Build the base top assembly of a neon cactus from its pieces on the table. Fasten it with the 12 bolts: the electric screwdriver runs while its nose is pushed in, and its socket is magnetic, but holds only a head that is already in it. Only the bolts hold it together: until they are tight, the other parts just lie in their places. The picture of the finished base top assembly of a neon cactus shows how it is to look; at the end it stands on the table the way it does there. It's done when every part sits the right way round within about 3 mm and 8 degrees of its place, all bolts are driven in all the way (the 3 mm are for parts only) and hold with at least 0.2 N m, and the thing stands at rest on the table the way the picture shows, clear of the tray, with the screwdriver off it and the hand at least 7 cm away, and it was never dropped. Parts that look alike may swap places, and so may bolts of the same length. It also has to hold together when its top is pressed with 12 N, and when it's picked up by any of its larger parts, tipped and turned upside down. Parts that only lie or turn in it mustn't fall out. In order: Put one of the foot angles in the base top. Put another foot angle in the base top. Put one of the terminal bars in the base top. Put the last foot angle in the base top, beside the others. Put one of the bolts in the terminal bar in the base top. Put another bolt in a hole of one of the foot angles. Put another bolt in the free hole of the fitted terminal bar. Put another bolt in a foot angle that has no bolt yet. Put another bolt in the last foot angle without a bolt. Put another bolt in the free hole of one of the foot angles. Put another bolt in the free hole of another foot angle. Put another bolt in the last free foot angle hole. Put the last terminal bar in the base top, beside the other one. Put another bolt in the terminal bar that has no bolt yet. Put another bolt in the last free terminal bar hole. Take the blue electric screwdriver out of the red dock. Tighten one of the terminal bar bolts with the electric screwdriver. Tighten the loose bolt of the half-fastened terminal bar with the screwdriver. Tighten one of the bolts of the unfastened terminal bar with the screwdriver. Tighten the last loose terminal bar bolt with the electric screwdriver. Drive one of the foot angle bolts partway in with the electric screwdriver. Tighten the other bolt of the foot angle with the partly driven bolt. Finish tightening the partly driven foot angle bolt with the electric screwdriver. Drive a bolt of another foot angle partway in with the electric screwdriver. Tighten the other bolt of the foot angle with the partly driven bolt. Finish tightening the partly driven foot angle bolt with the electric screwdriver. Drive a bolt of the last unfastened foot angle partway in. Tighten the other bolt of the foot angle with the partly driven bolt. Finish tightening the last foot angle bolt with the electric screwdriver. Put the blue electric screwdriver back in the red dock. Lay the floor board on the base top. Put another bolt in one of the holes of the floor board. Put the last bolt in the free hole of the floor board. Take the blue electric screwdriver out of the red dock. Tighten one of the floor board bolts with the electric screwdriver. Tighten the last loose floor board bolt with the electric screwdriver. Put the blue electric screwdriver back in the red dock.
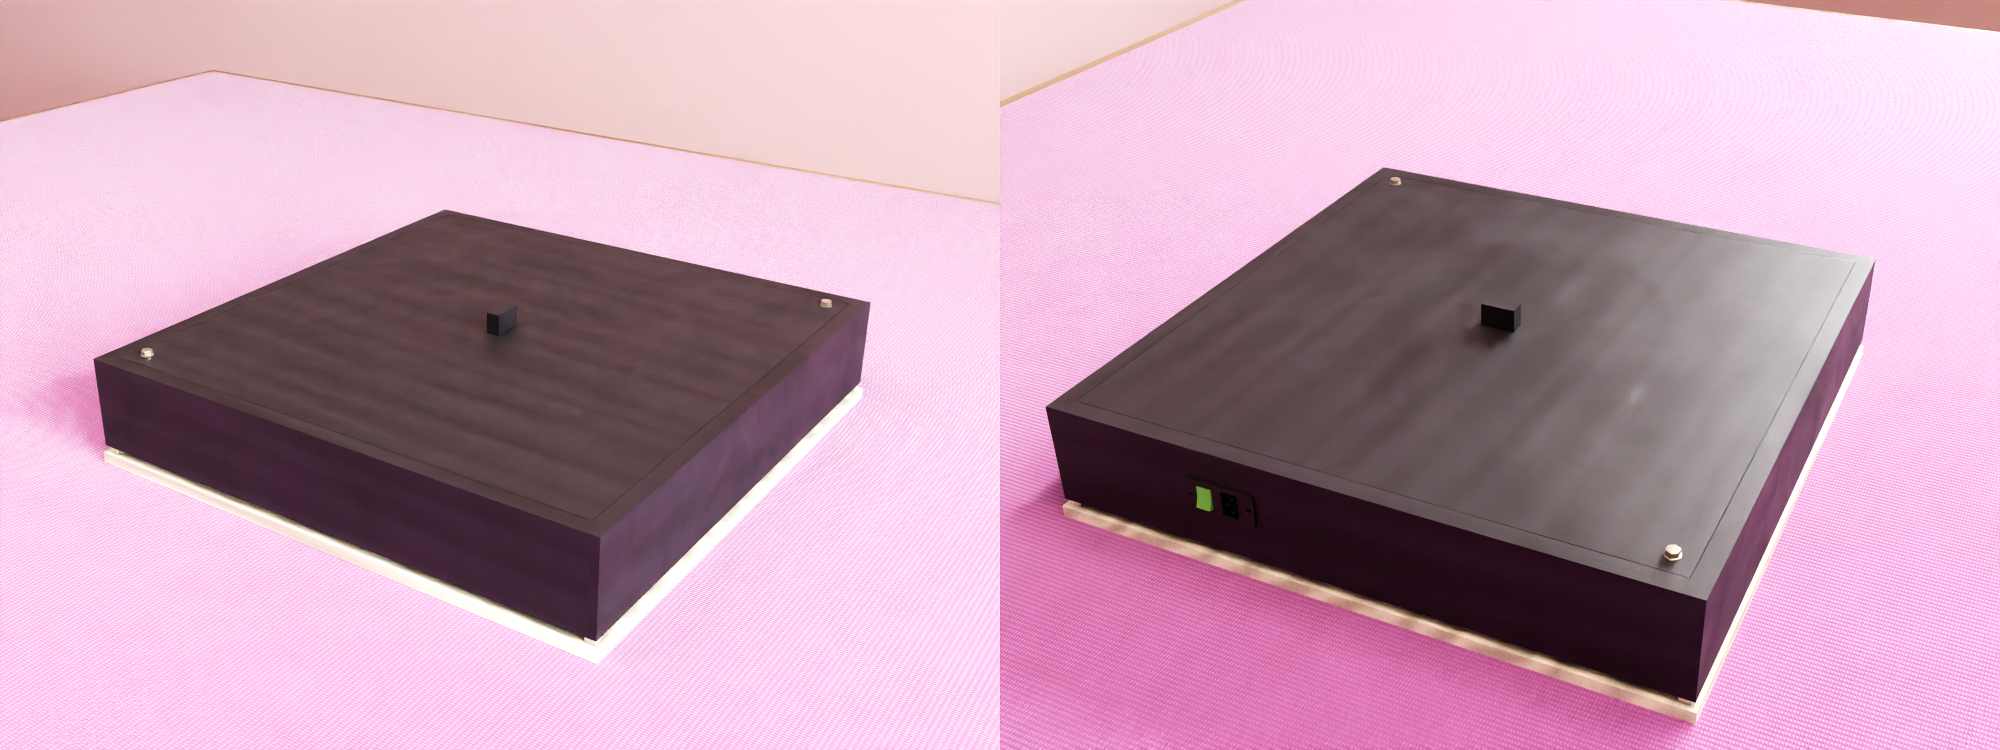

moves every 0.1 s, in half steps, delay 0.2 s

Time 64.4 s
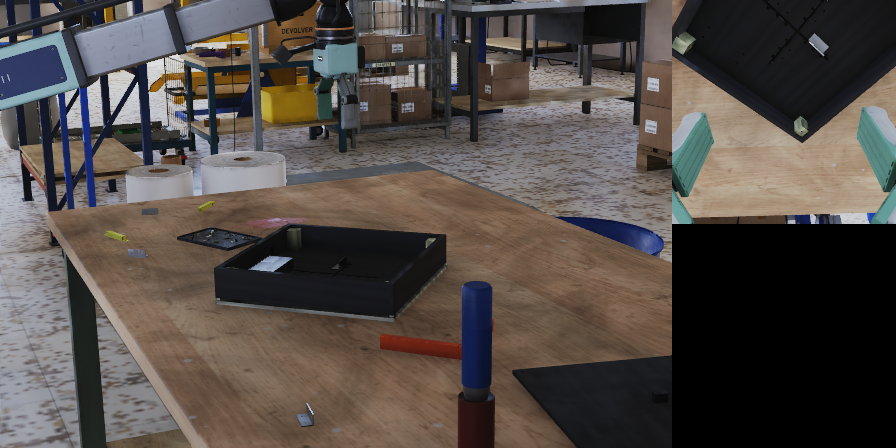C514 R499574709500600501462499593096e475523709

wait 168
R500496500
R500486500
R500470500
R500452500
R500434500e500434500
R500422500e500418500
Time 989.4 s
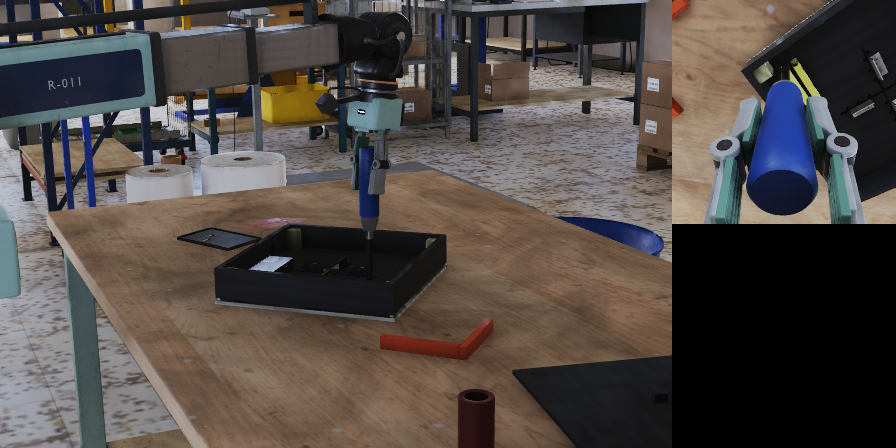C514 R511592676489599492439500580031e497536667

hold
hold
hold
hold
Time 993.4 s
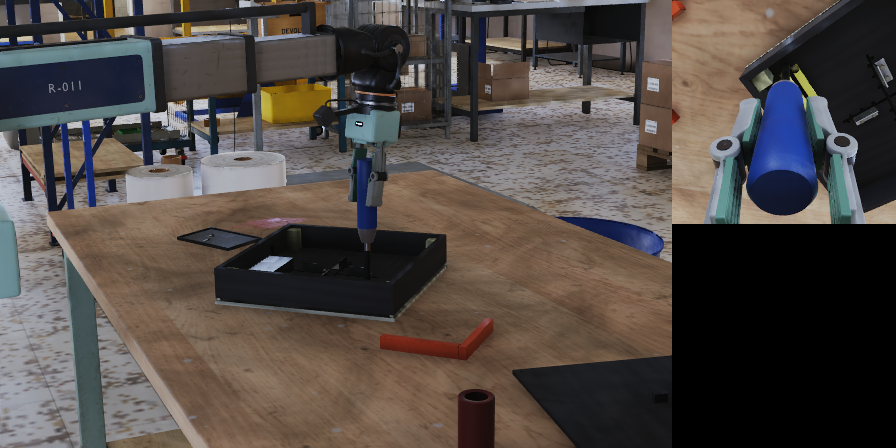C514 R510596676489599492439500580031e496540666

R500502500
hold
hold
R500498500
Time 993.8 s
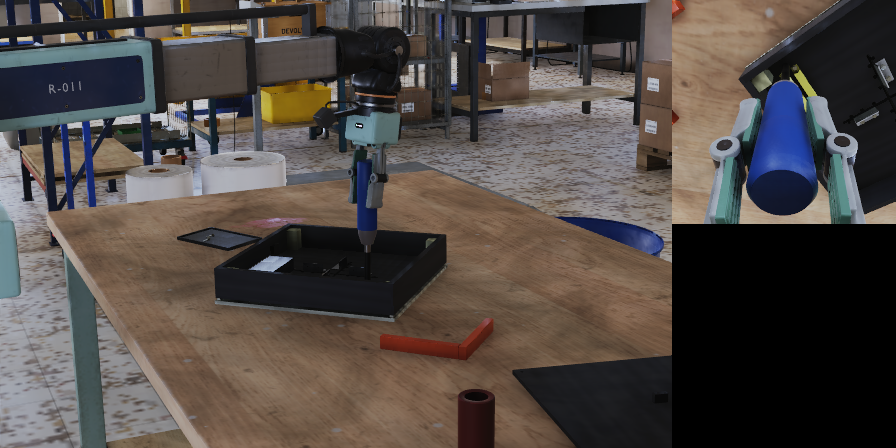C514 R510597676489599492439500580031e496541666

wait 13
R502498501
hold
hold
R502498501
R502498501
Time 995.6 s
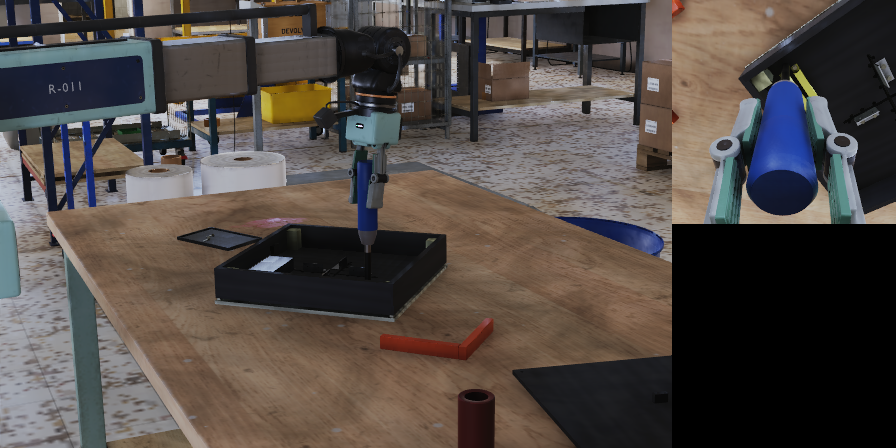C514 R510597676489599492439500580031e496541666

hold
R502498501
R503498502
hold
hold
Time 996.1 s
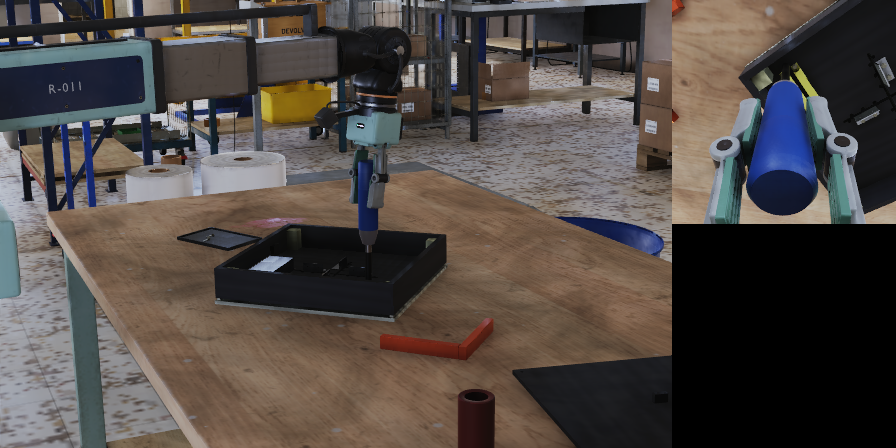C514 R510597676489599492439500580031e496541667

hold
hold
hold
hold
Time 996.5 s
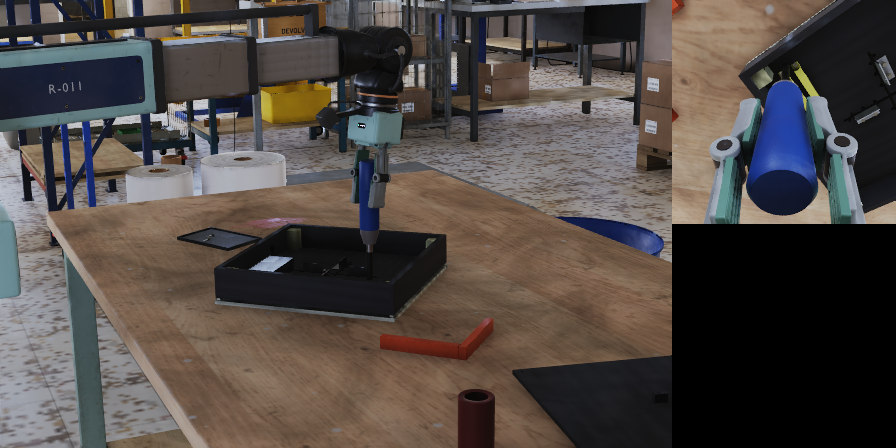C514 R511597676489599492439500580031e497541667

hold
hold
hold
hold
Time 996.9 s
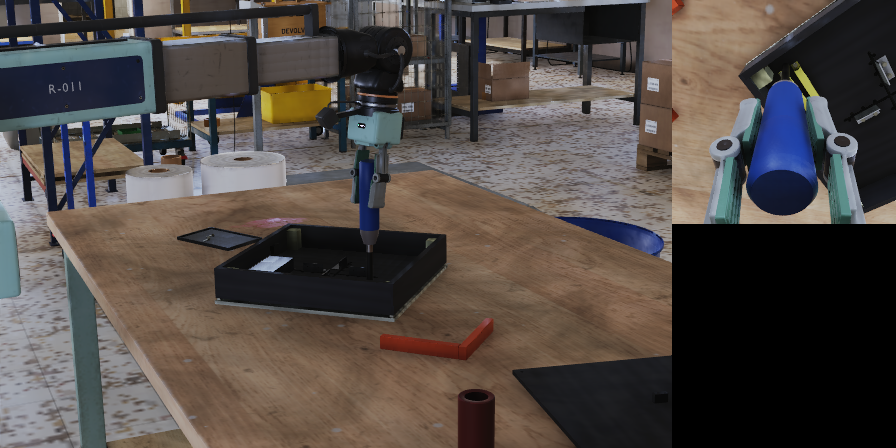C514 R511597676489599492439500580031e497541667

hold
hold
hold
hold
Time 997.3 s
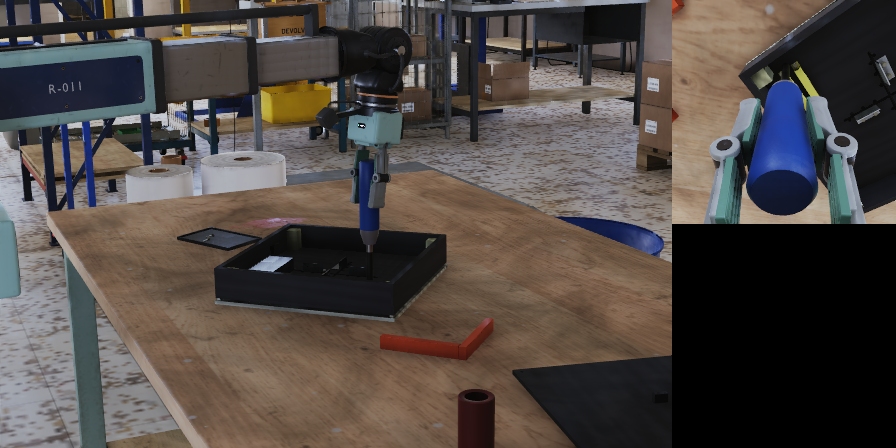C514 R511597676489599492439500580031e497541667

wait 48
R497496501
R497494501
R497490501
R498486499
R501478498
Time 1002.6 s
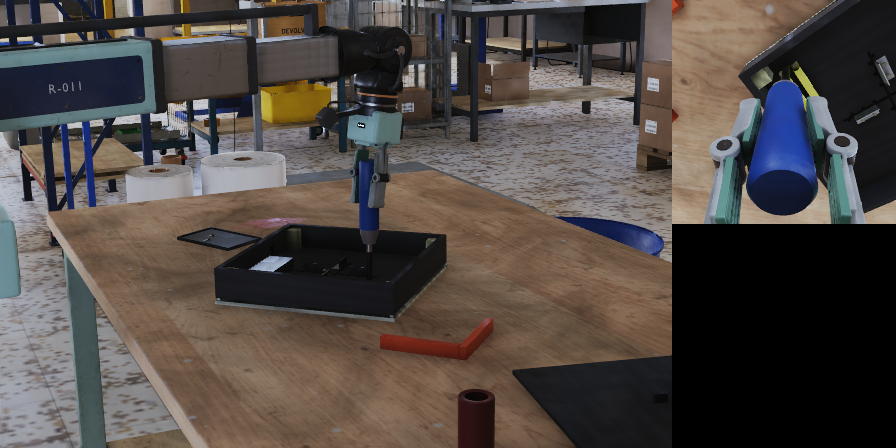C514 R510597676489599492439500580031e497541667

R501476498
R502474501
R508476509
R517478519
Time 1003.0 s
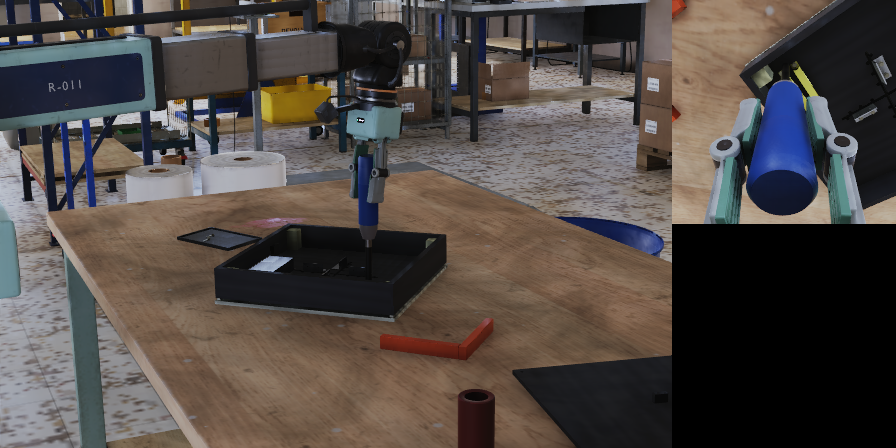C514 R510594676489599492439500580031e497539667

R524484527
R528492532
R525498528
R520504521
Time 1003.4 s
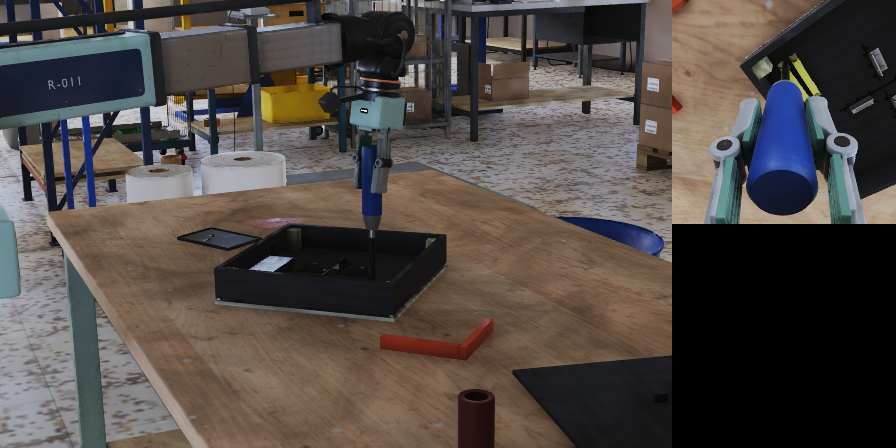C514 R512591678489599492439500580031e499536669

R514508512
R506508506
hold
R500502500
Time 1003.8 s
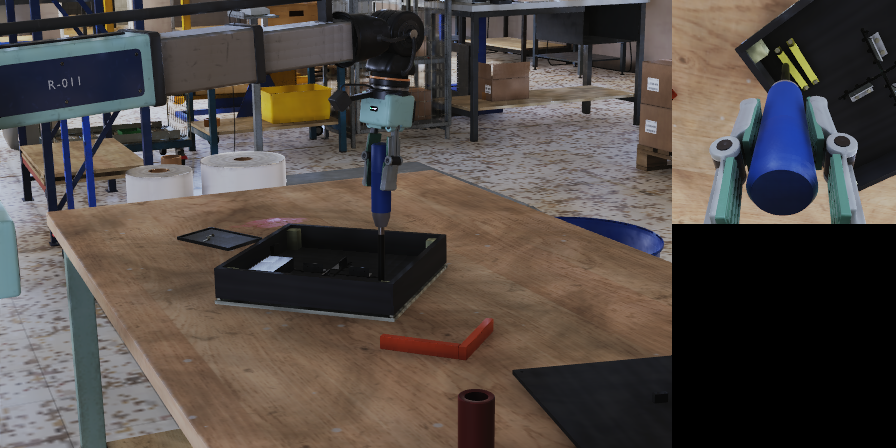C514 R516592682489599492439500580031e502536672

R500500500
hold
hold
hold
hold
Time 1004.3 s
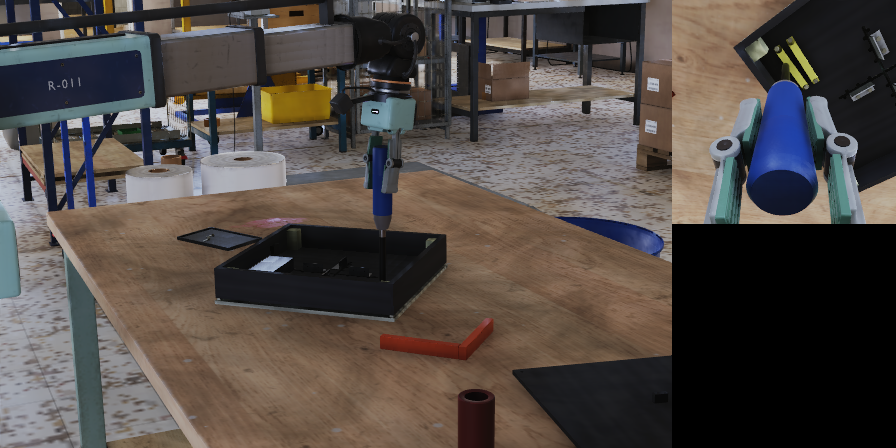C514 R516593682489599492439500580031e502537673

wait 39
R499496502
R500492504
R500486512
R502484522
R502486540
R505492560
R507498568
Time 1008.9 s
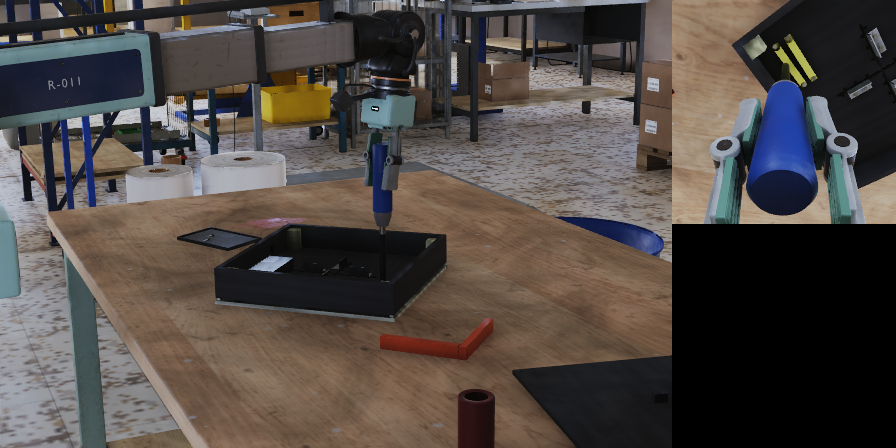C514 R516591683489599492439500580031e503536674

R508504562
R506510547
R501512531
R500514516
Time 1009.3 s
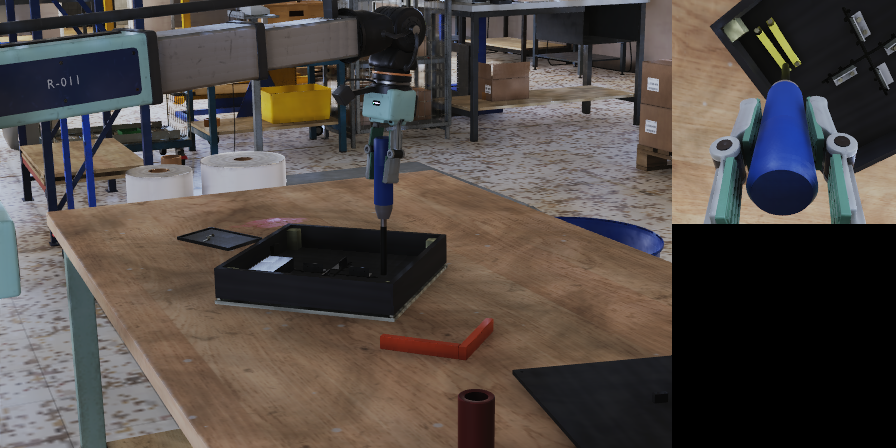C514 R517591691489599492439500580031e504535682

R501512507
hold
hold
hold
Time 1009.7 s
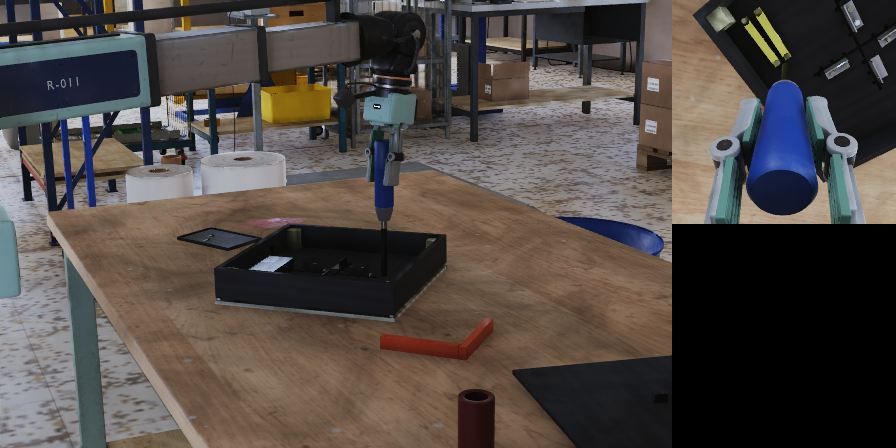C514 R517593696489599492439500580031e505537686

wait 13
R499498497
hold
hold
hold
hold
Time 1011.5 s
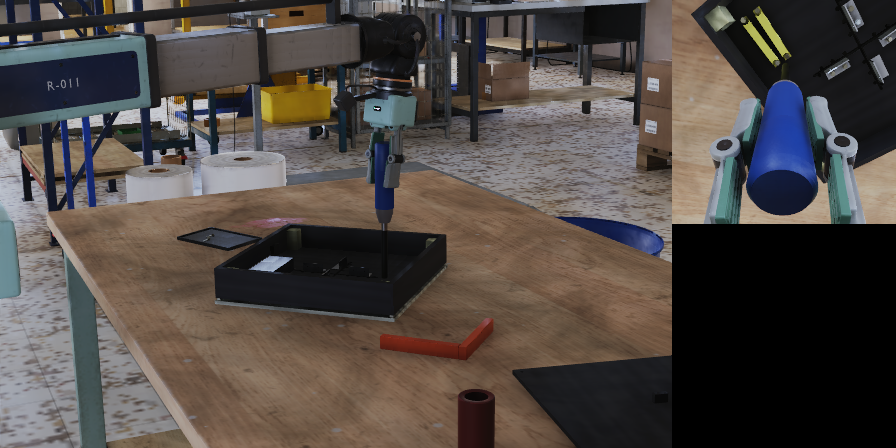C514 R517594696489599492439500580031e505538686

hold
hold
hold
hold
hold
hold
hold
hold
hold
hold
R502498501
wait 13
R500502500
R500504500
R500508500
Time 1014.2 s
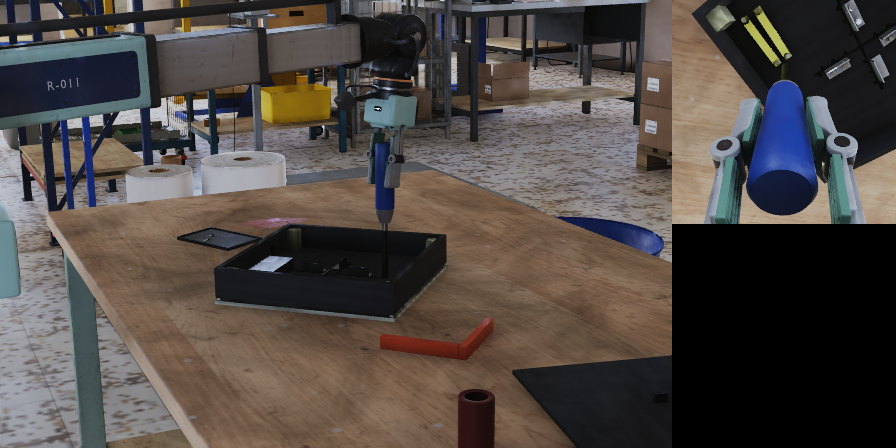C514 R518594696489599492439500580031e505538686

R500508500
R500508500
R501508498
R501506498
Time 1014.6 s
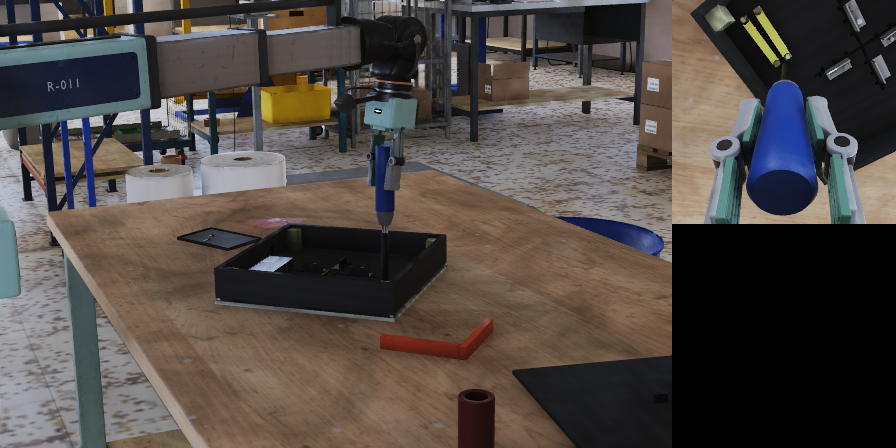C514 R518595696489599492439500580031e505539686

R500506500
R500504500
hold
R500502500
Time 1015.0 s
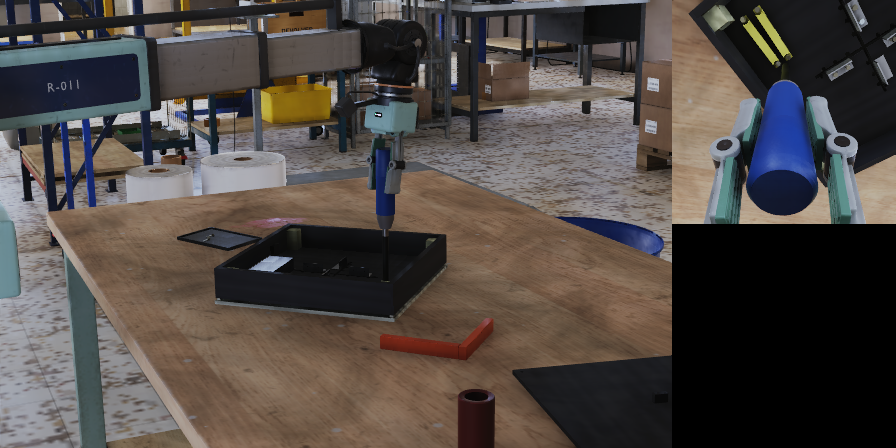C514 R518596696489599492439500580031e505540686

hold
R500502500
hold
hold
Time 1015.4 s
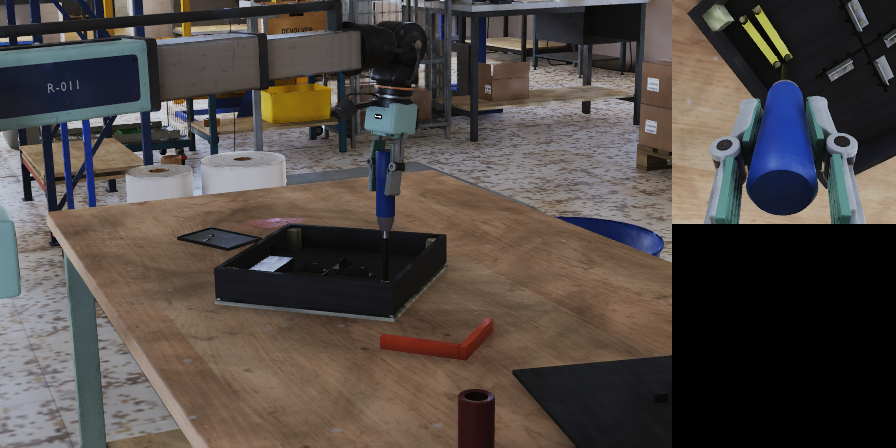C514 R518597696489599492439500580031e505541686

hold
R500498500
hold
hold
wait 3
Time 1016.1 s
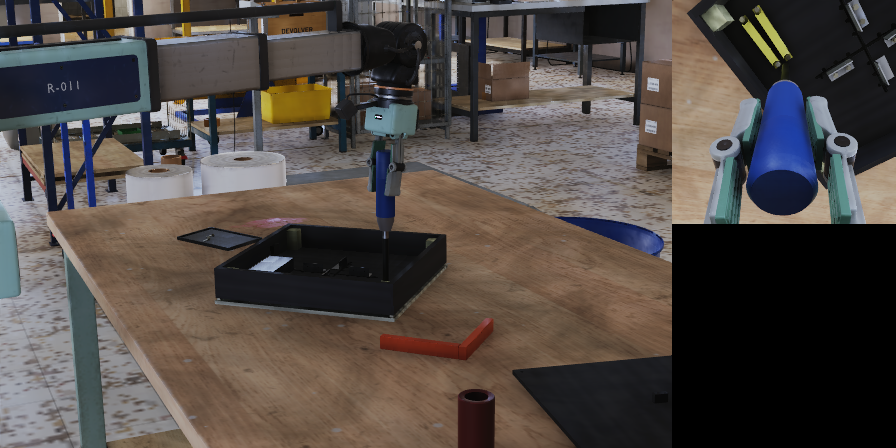C514 R518597696489599492439500580031e505541686

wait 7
R501498498
hold
R499498497
R499498497
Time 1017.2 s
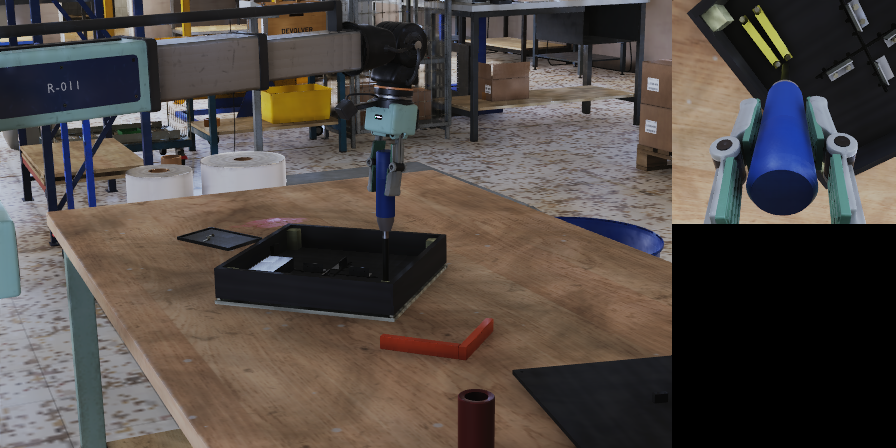C514 R518597696489599492439500580031e505541686

R499498497
hold
R499498497
R499498497
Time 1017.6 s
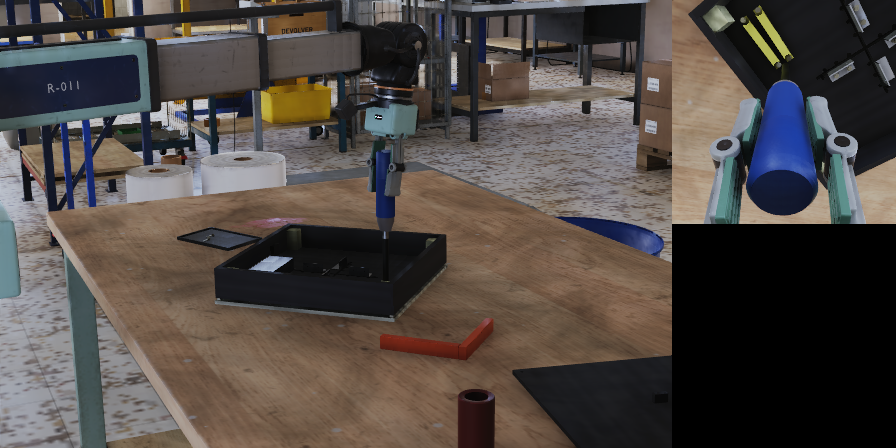C514 R518597696489599492439500580031e505541685

hold
hold
hold
hold
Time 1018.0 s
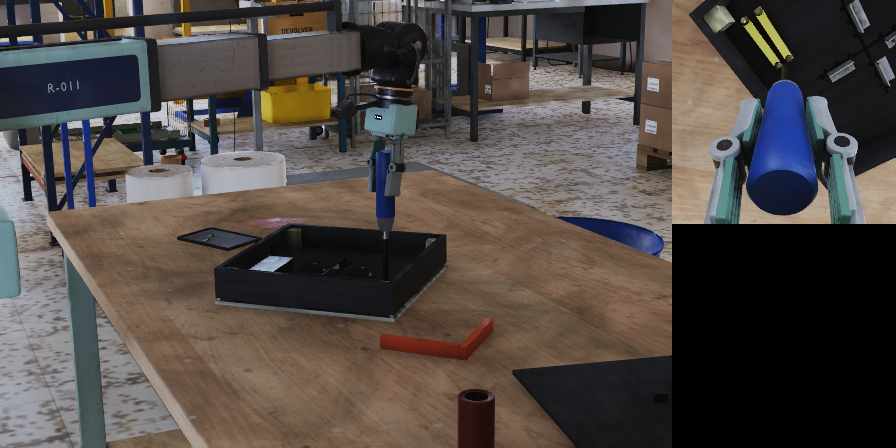C514 R518597696489599492439499580031e505541685

hold
hold
hold
hold
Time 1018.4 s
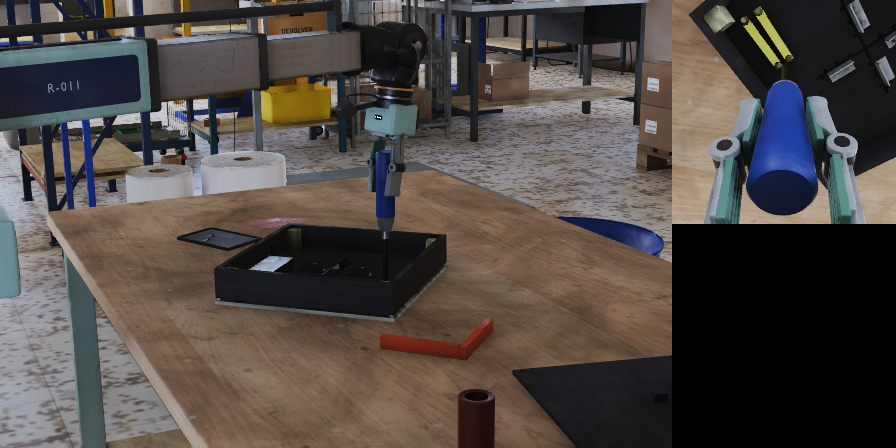C514 R518597696489599492439499580031e505541685

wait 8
R501498498
hold
hold
R501498498
hold
hold
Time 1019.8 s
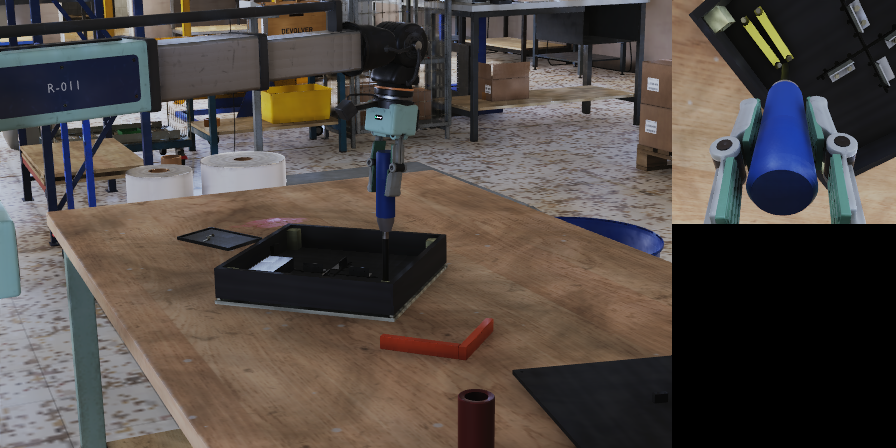C514 R518597696489599492439499580031e505541685

hold
hold
hold
hold
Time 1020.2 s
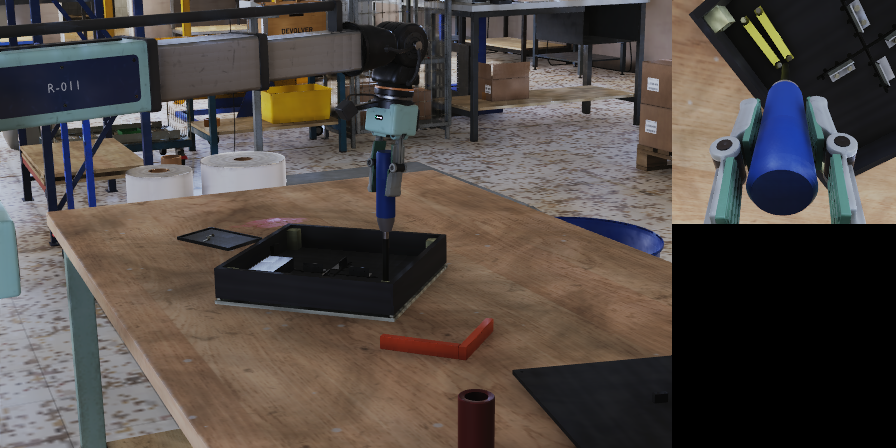C514 R518597695489599493439499580031e505541685

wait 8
R499496502
R499492502
R498488503
R499482502
R500478500
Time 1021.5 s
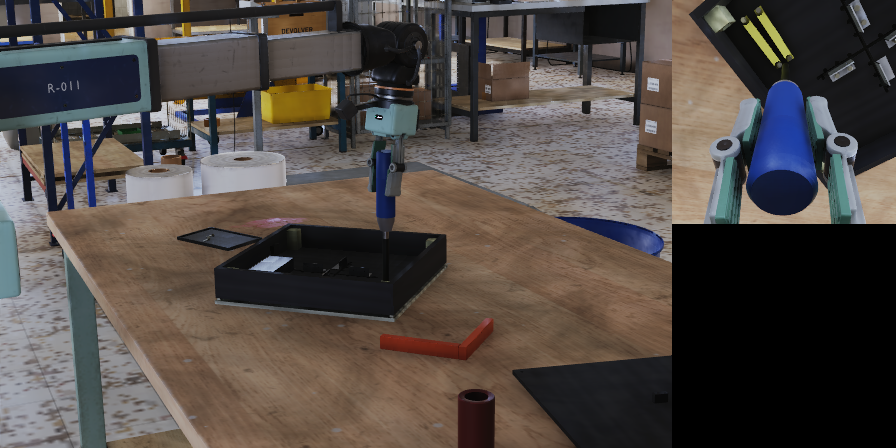C514 R518597696489599492439499580031e505541685

R499476497
R499476497
R497478489
R497478477
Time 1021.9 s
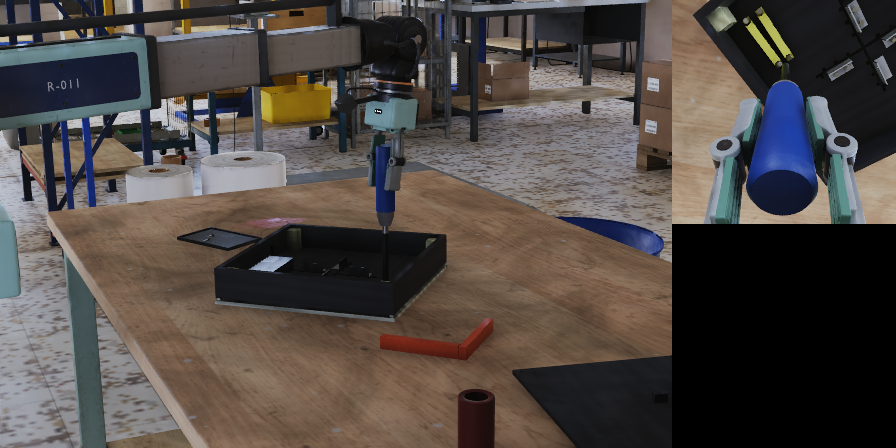C514 R518594696489599492439500580031e505538685

R495482456
R493486439
R493494436
R493500443
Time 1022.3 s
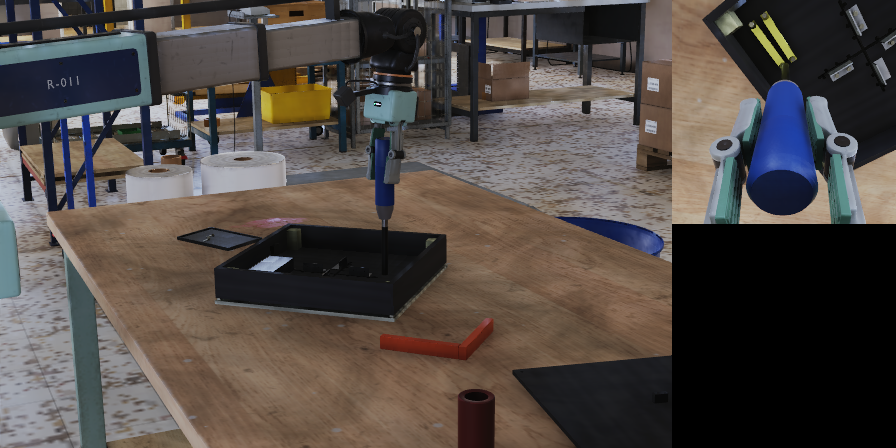C514 R517591693489599492439500580031e504536682

R496506459
R497508473
R497508485
R497508494
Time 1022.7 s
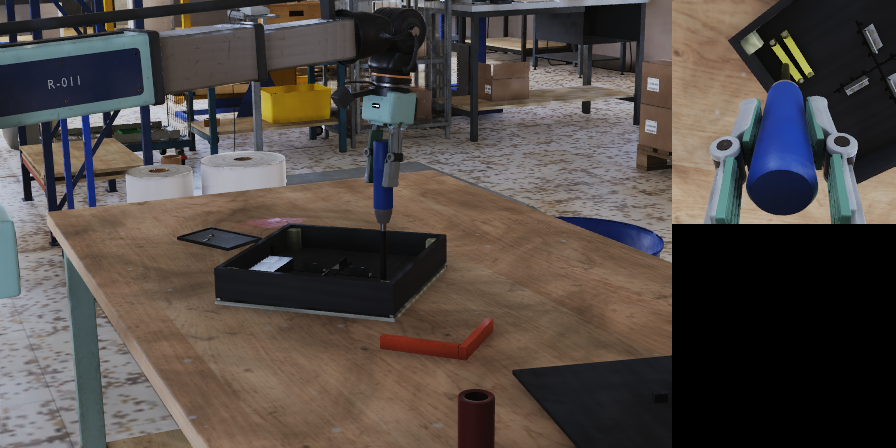C514 R516591684489599492439500580031e503536674

hold
hold
R500500500
hold
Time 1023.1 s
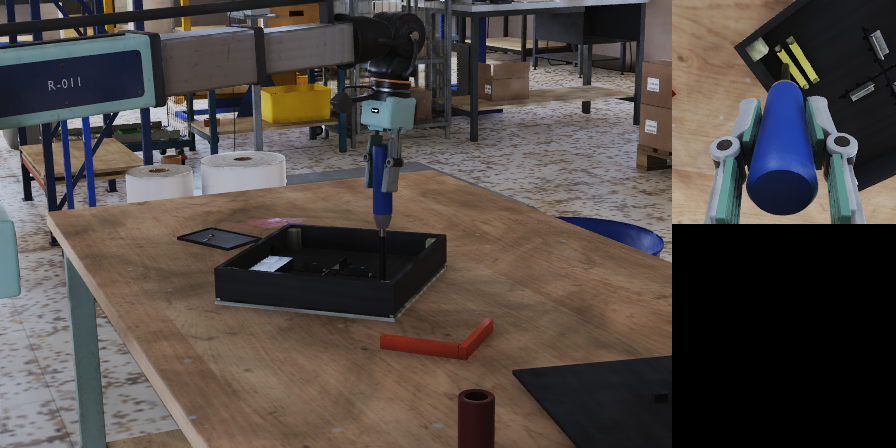C514 R516592682489599492439500580031e502537672

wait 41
R499494502
R500488504
R502484513
R502484524
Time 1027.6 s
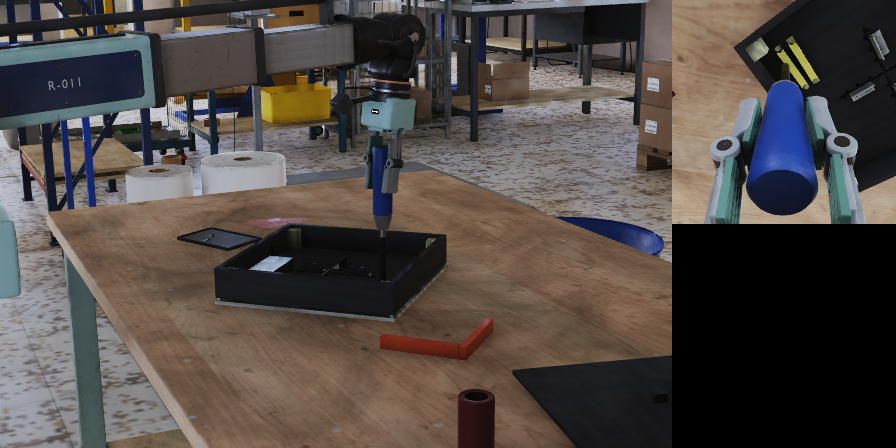C514 R516592682489599492439500580031e502537672

R503488543
R504494562
R504502566
R504508558
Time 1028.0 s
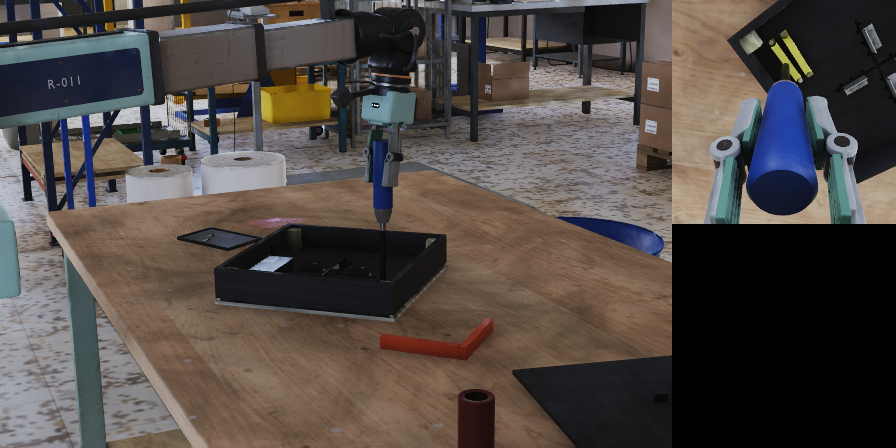C514 R516591685489599492439500580031e503535675

R502512540
R502514524
R500512512
R500510504
